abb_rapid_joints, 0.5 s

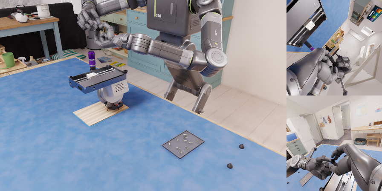R joints 66 44 -57 112 68 -40 66, 492 -13 393, -2 81 -58, 96 19 22, 23, tips 15 28 124, 24 66 125, 6 65 125, -10 40 66, -21 39 60. L joints 45 33 -44 98 120 -40 106, 489 -12 392, 1 -81 58, -29 55 78, 6, tips 18 -33 106, 18 -62 107, 6 -45 64, -10 -42 57, -22 -42 51. Torso joints 345. Base. Camera 1058 834 621, -62 -62 -49, -71 70 0
T_ROB_R: MoveAbsJ [65.7,43.8,-57.1,112.1,67.7,-40.2,66.2], vmax, fine, tool0;
T_ROB_R: g_MoveTo 22.9;
T_ROB_R: Set_thumb [15.4,27.9,124.2];
T_ROB_R: Set_index [23.7,66.3,125.0];
T_ROB_R: Set_middle [5.9,65.2,124.9];
T_ROB_R: Set_ring [-9.8,40.2,66.3];
T_ROB_R: Set_little [-21.2,39.1,59.6];
T_ROB_L: MoveAbsJ [44.6,33.1,-43.6,98.4,119.8,-40.1,106.4], vmax, fine, tool0;
T_ROB_L: g_MoveTo 5.6;
T_ROB_L: Set_thumb [17.9,-32.7,106.3];
T_ROB_L: Set_index [18.2,-61.9,107.1];
T_ROB_L: Set_middle [6.0,-44.7,63.6];
T_ROB_L: Set_ring [-9.8,-42.4,56.9];
T_ROB_L: Set_little [-21.7,-41.7,51.3];
Set_torso [345.2];
Set_base [0.0,0.0,0.0];

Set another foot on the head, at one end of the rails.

T_ROB_R: g_MoveTo 12.0;
T_ROB_R: Set_thumb [15.0,34.7,124.2];
T_ROB_R: Set_index [23.7,59.8,125.0];
T_ROB_R: Set_middle [6.9,62.4,125.2];
T_ROB_R: Set_ring [-9.8,40.3,65.9];
T_ROB_R: Set_little [-21.4,39.2,60.0];
T_ROB_L: g_MoveTo 0.0;
T_ROB_L: Set_thumb [18.0,-36.6,104.4];
T_ROB_L: Set_index [18.5,-58.3,105.5];
T_ROB_L: Set_middle [6.0,-44.4,64.2];
T_ROB_L: Set_ring [-9.9,-42.1,56.8];
T_ROB_L: Set_little [-21.0,-41.0,52.0];
Set_base [0.0,-0.2,0.0];
